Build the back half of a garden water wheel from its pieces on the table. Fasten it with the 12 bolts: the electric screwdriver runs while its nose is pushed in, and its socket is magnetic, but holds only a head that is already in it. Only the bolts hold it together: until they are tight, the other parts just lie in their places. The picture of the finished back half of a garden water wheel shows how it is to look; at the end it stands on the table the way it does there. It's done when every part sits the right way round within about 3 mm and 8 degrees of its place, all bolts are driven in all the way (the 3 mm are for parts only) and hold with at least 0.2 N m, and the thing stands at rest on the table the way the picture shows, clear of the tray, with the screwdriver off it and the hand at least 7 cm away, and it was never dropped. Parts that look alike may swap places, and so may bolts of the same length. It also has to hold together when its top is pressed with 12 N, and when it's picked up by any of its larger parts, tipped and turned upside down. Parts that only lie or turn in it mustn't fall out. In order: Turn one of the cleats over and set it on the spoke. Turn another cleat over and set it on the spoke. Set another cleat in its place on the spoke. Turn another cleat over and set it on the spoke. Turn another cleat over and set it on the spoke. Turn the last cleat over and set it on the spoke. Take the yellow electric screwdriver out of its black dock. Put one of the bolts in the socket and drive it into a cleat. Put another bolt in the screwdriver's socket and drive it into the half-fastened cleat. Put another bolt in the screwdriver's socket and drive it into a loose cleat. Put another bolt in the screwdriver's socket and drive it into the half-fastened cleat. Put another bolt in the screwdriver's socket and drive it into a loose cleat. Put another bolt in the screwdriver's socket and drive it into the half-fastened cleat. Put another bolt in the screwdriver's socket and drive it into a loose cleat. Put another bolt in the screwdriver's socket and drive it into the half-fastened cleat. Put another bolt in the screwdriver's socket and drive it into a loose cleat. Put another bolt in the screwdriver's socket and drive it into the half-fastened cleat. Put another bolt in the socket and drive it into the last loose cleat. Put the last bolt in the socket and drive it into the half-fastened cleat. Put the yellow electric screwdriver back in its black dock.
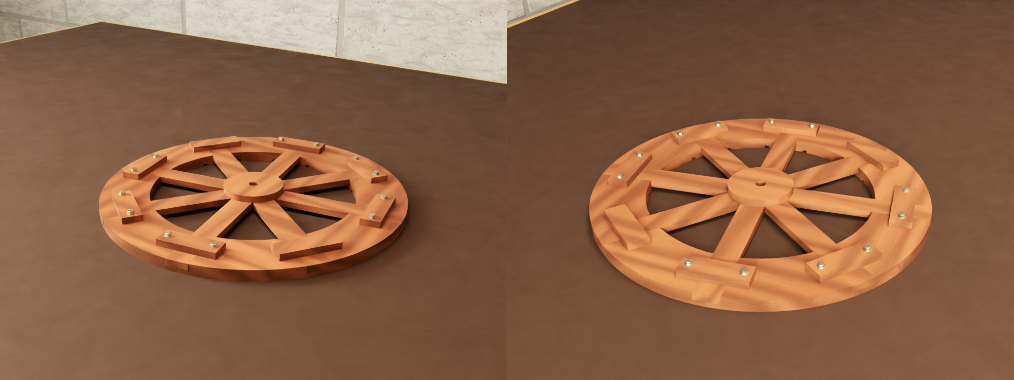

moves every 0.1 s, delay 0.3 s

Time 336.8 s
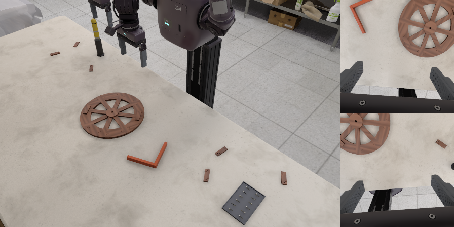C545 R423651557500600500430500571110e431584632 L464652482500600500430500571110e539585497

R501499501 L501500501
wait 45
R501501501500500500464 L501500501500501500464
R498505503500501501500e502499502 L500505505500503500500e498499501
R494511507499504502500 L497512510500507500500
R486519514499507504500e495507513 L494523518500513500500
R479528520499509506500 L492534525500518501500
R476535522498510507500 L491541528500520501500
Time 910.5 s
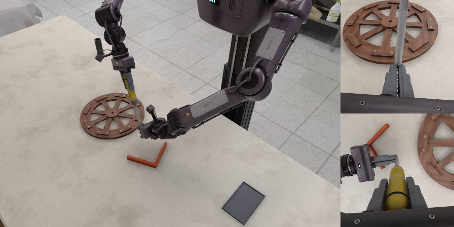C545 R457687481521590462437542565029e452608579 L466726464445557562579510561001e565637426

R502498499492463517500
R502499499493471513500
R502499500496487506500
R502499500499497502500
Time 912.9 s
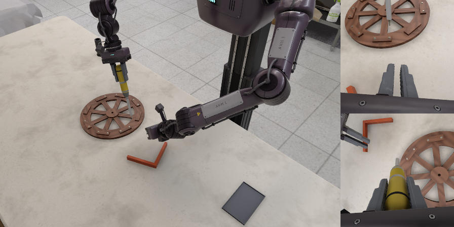C545 R445683493515593468408525531029e453600586 L480719451452569555585520549009e578626410

R462504536509520500500 L546491466481516496500
R462505535509520501500 L547494464481517495500e513471487
R462505534508521502500 L549496463482517494500
R463505532507520502500 L550497462483518494500
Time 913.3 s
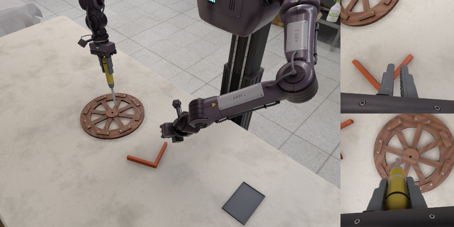C545 R427684508508597478424520561029e454598588 L499713437465585540593528522009e588612401

R470506528506517502500 L551500464483519493500
R479507521505513501500 L551502466484518492500
R489507512503507501500 L548503468485517491500e507486497
R497505503501503501500 L543504471487516491500
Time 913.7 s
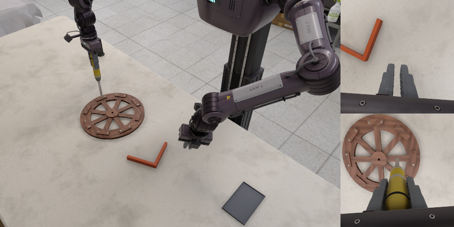C545 R410687523501599488446510583029e453598587 L520712421482596522597521489009e596602397

L531503478491512493500
L520503486494508496500
L510501493496504498500
hold
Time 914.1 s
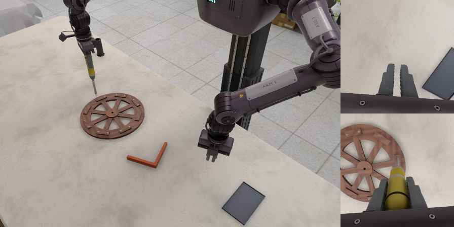C545 R406691527499600492454506589029e453600586 L540713408498600505593504462009e600597396

hold
hold
hold
hold
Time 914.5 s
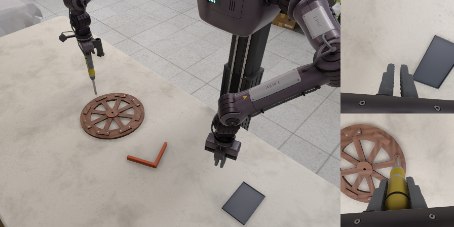C545 R406691527499600492454506588029e453600586 L543714405500600500591500458009e601597396

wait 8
R501500500
R501503498501500500500
R501505496502500500500
R501505496502500500500
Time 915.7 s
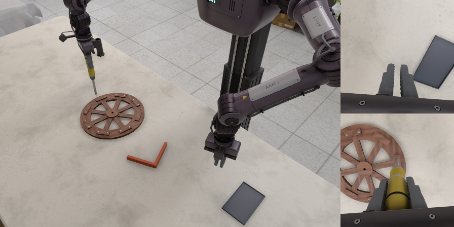C545 R405691527499600492454506588029e453600586 L543714405500600500591500458009e601597396

R501505497
R501503497501500500500
R501501498502500500500
R501500498502500500500
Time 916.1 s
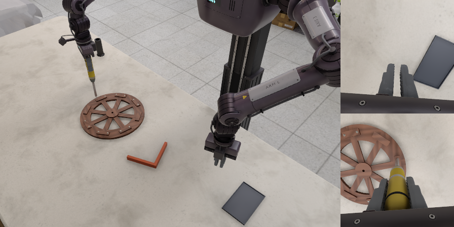C545 R405694525499600494454505589029e452602583 L543714405500600500591500458009e601597396

R501500497502500500500
R501500497502500500500
R501500497502500500500
R501500498502500500500
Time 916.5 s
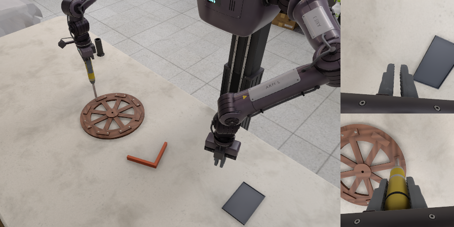C545 R405695524499600497454502589029e451604580 L543714405500600500591500458009e601597396

R502501498
hold
hold
hold
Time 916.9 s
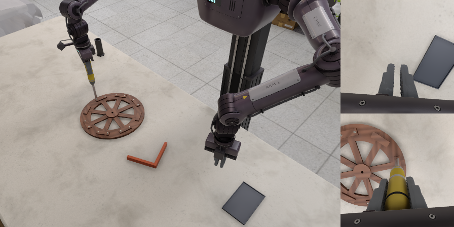C545 R405696523500600500454500589029e450605577 L543714405500600500591500458009e601597396

hold
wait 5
R502500501
R502498503498500500500
R502496505497500500500
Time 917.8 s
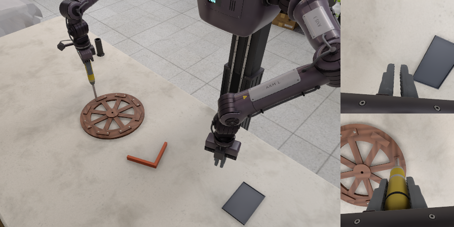C545 R405696523500600500454499589029e450605577 L543714405500600500591500458009e601597396

R502496505497500500500
R502497503498500501500
R502499500
R501499498501500500500
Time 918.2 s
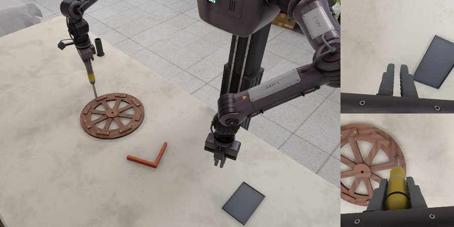C545 R405695524500600498454502589029e451604580 L543714405500600500591500458009e601597396

R501499497502500500500
R501499497502500500500
R501500498502500500500
R502501498502500500500
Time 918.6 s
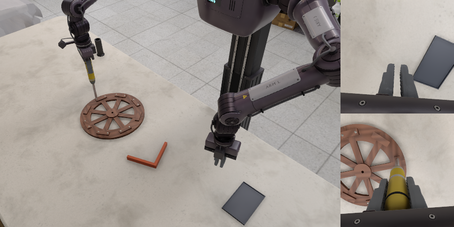C545 R405695524499600497454502589029e451604579 L543714405500600500591500458009e601597396

R502501499501500500500
hold
hold
hold
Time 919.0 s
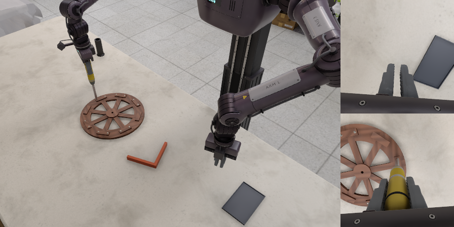C545 R405696523500600501454499589029e450605577 L543714405500600500591500458009e601597396

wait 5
R502500501
R503497503498500500500
R503495505497500500500
R502495506497500500500
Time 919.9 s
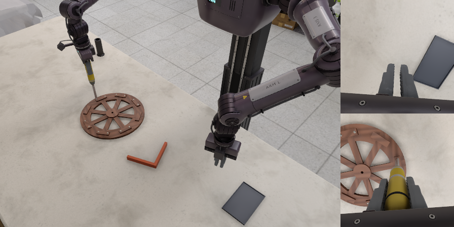C545 R405696523500600500454499589029e450605577 L543714405500600500591500458009e601597396

R502497503498500501500
R502499500
R502500498501500500500
R501499497502500500500
